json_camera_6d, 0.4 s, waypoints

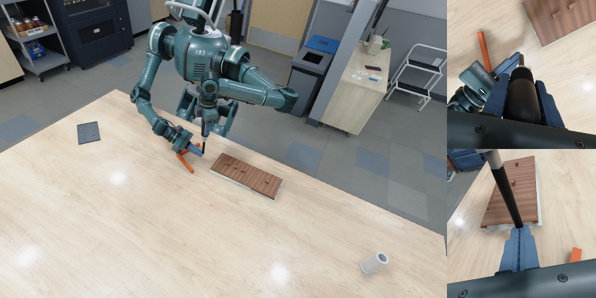R -104 20 1072, 83 55 13, -33 65 -68, 1. L -74 -80 965, -12 70 70, 36 69 -63, 33. Base. Camera 1612, 9 -70 -71
{"right": {"position": [-0.104, 0.020, 1.072], "rotation": [0.459, -0.519, -0.721, -0.329, 0.654, -0.681], "gripper": 0.001}, "left": {"position": [-0.074, -0.080, 0.965], "rotation": [0.925, -0.173, 0.339, 0.359, 0.690, -0.628], "gripper": 0.033}, "base": [0.000, 0.000, 0.000]}

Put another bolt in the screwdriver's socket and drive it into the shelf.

{"right": {"position": [-0.104, 0.020, 1.072], "rotation": [0.458, -0.519, -0.721, -0.329, 0.654, -0.681], "gripper": 0.000}, "left": {"position": [-0.074, -0.080, 0.965], "rotation": [0.925, -0.175, 0.337, 0.359, 0.691, -0.627], "gripper": 0.000}, "base": [0.000, 0.000, 0.000]}
